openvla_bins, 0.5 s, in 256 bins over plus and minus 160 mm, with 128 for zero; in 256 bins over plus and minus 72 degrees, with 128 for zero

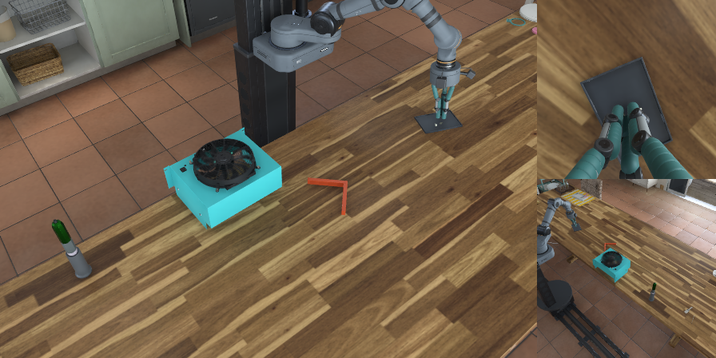R 644 -240 1819, 14 79 60, 54 45 -71, 8. Base. Camera 1205, -4 -69 -72

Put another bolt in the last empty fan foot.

128 126 125 128 128 128 12 128 128 128
